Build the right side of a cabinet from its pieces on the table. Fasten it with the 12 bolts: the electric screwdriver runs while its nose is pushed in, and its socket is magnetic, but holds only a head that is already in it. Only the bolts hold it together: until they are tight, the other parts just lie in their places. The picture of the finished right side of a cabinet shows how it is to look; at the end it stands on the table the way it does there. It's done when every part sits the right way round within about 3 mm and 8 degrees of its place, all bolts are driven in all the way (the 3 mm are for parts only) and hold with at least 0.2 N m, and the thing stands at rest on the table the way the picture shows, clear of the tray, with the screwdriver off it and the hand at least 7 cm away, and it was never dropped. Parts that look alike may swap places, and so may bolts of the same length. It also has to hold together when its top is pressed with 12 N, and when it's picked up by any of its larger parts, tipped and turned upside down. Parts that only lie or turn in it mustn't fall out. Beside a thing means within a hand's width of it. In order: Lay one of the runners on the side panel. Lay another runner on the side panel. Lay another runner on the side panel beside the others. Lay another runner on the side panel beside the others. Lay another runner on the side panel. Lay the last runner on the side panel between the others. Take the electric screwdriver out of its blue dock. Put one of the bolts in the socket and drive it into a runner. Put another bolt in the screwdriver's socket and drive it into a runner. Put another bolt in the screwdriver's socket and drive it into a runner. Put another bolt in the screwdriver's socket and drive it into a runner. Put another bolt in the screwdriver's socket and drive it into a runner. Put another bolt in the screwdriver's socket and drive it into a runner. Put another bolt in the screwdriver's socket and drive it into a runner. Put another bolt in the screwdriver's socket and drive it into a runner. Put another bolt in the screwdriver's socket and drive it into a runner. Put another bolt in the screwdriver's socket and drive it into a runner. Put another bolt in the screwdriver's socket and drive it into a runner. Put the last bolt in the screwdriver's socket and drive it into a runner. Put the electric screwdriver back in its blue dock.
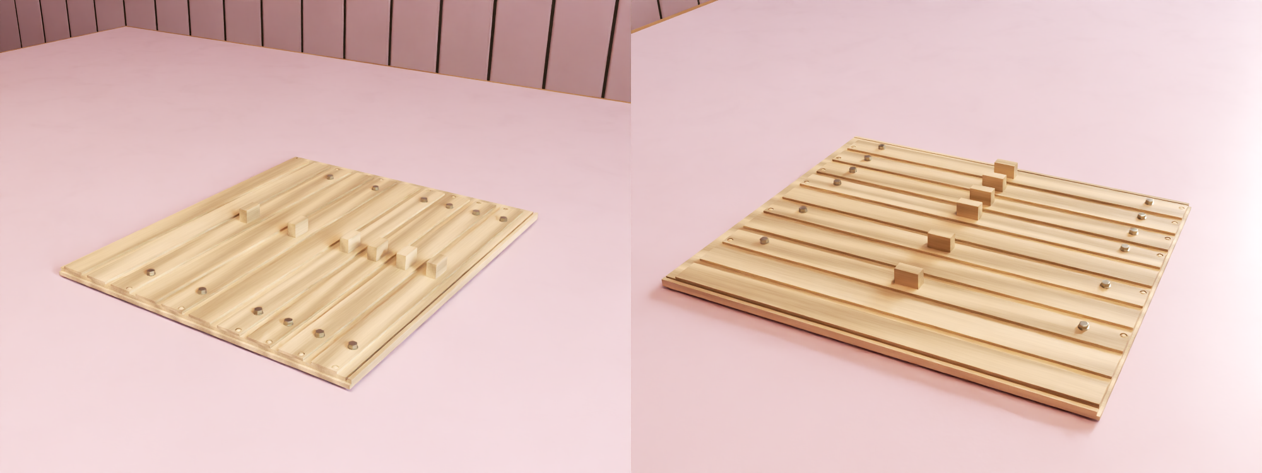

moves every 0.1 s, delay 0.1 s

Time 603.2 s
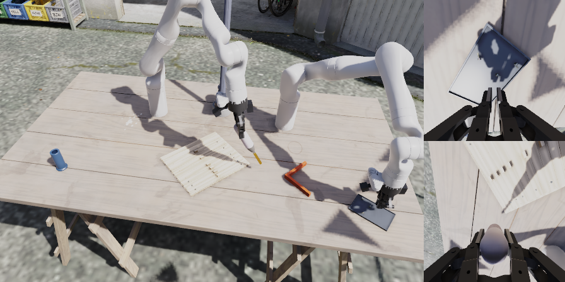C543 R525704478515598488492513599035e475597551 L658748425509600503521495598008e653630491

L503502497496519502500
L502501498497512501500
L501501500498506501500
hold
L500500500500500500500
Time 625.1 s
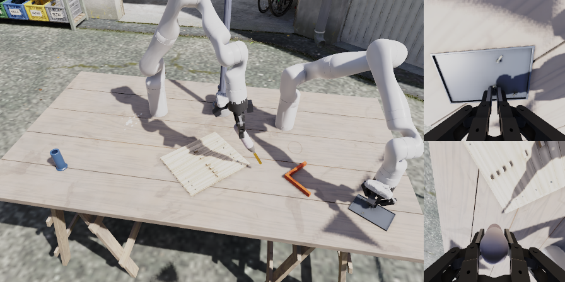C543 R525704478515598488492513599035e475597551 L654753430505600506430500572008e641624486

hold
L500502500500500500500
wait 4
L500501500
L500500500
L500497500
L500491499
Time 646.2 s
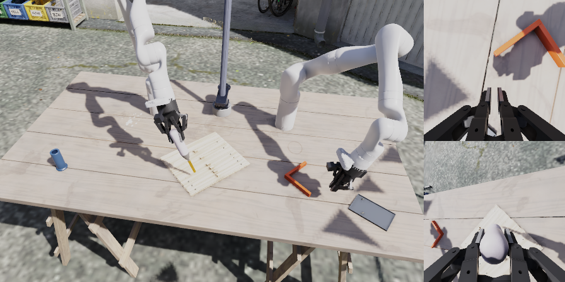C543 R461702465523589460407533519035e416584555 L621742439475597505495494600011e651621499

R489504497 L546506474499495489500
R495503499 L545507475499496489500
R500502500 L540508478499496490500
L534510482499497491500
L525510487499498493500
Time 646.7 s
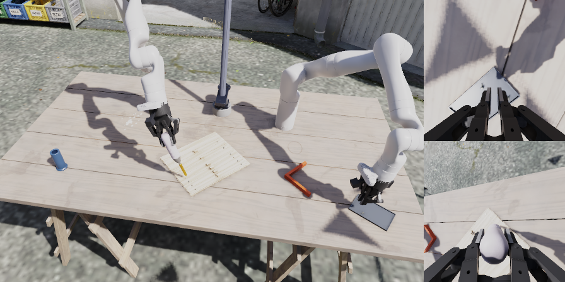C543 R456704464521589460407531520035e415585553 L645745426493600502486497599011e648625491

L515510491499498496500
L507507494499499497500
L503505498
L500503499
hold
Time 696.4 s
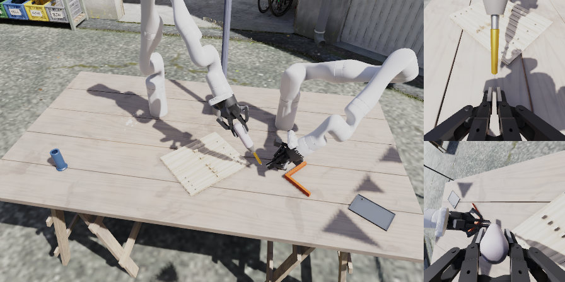C543 R525702478543579456413549502035e446587551 L559745473434574511515498599000e667640499

R477495497502502510500 L526489491512490493500
R467495493503503514500e502498509 L532490489515488491500
R461498492503504517500 L537492487517486489500
R459497493504504519500e516501509 L538494487517485488500
R457498493504504521500e522503507 L539496486517484487500
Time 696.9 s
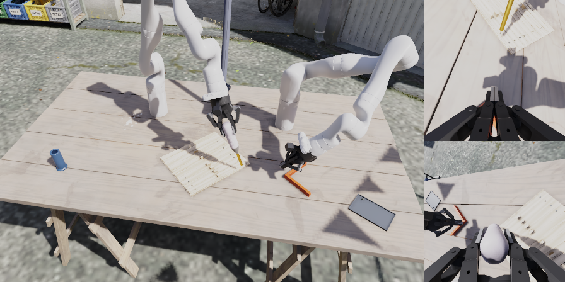C543 R510701475521589459404526508035e448586555 L575740468443580517491473596000e661628503

R452498491504505523500e525506502 L542499486517482485500
R448499491504506525500 L545501484518480483500
R448501491503506524500 L549503483519478482500
R453505492503505522500 L551503481518477481500
R464508495503503518500 L553503481517477479500
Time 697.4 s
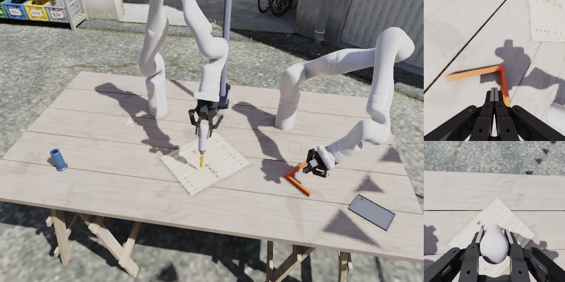C543 R485700471479592466403485518035e460590553 L599740459459587527449454573000e649622496

R477507496502502513500 L552502481516477478500
R488506498500501507500 L552502481515477478500
R495505500500501503500 L553503480514476478500
R498503501 L553504481513476477500e485520472
L552505482511477476500
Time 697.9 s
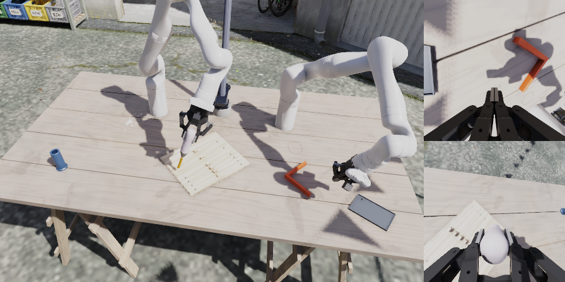C543 R476704470465588469407470520035e464593550 L627740449479590538410467529000e640627483

R500500500500500501500 L546507484509480478500
L538509486507483481500
R500499500 L527511491505488486500
L517510494503493491500
L509508497502497495500
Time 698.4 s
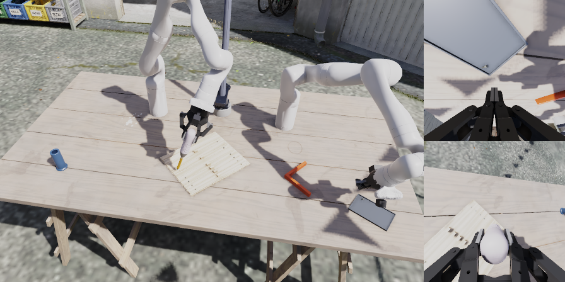C543 R476704470464588469407469520035e465593549 L647744442495589545400496496000e635637473

L503506499501499497500
hold
hold
L500500500500500500500
hold
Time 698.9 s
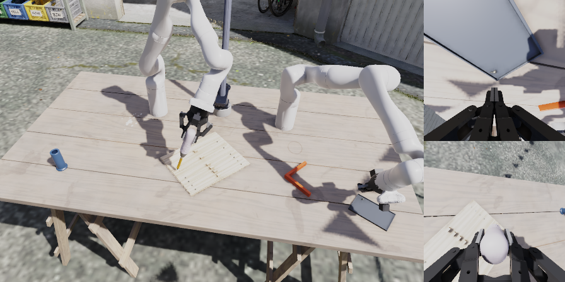C543 R476704470464588469407469520035e465593549 L648746442497588547400500494000e635639472

hold
hold
hold
hold
hold
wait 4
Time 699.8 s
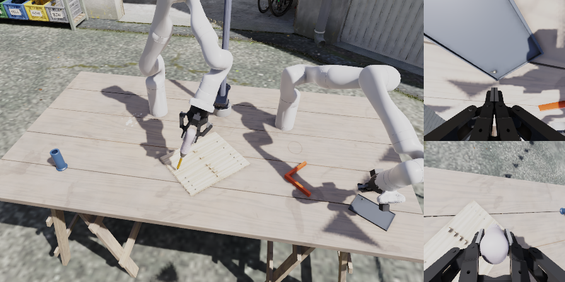C543 R476704470464588469407469520035e465593549 L648746442497588547400500494000e635639472

hold
hold
hold
hold
hold
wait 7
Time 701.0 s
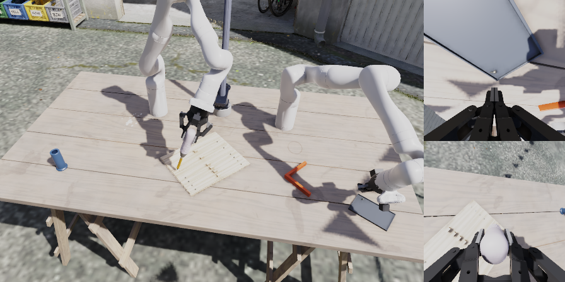C543 R476704470464588469407469520035e465593549 L648746442497588547400500494000e635639472

hold
hold
hold
hold
hold
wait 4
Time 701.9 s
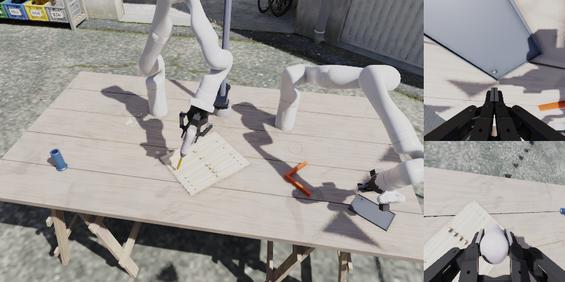C543 R476704470464588469407469520035e465593549 L648746442497588547400500494000e635639472

hold
hold
hold
hold
hold
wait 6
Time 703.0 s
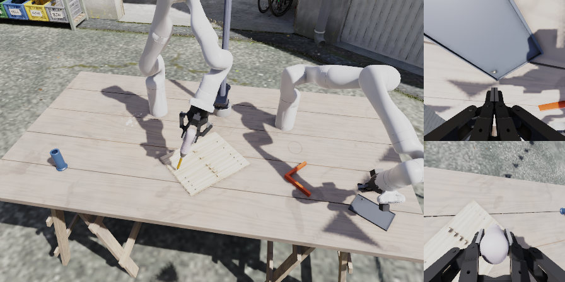C543 R476704470464588469407469520035e465593549 L648746442497588547400500494000e635639472

hold
hold
hold
hold
hold
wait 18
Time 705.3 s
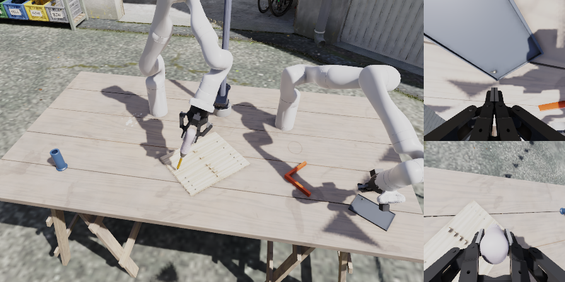C543 R476704470464588469407469520035e465593549 L648746442497588547400500494000e635639472

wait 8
R501500501
R502503502e505502502
R504505504
R503505505
R503504504
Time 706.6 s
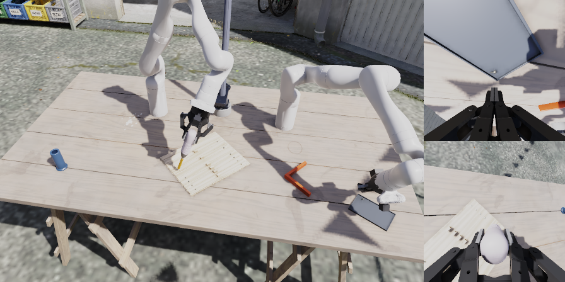C543 R477706471464588469407469520035e466593550 L648746442497588547400500494000e635639472

R501503501
R500503499
R499502499
R499502499
hold
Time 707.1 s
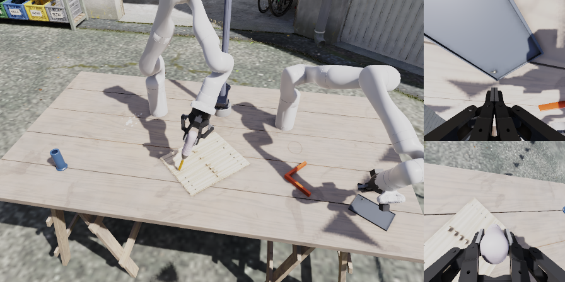C543 R477708471464588469407469520035e467594549 L648746442497588547400500494000e635639472

R500501500
hold
R498501500500500498500
R494500501499500496500
R489497502499500493500
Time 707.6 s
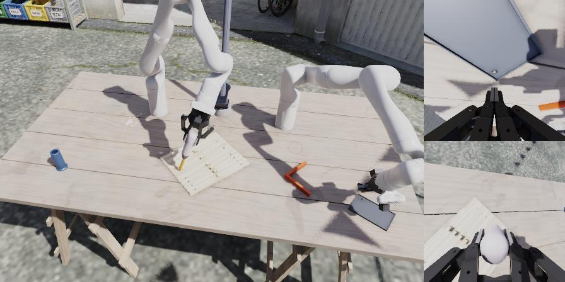C543 R476708471466589468406472520035e465593550 L648746442497588547400500494000e635639472

R485494502499500490500
R482494502499500488500
R479495502498500488500
R480497502498500488500
R482498502499500490500
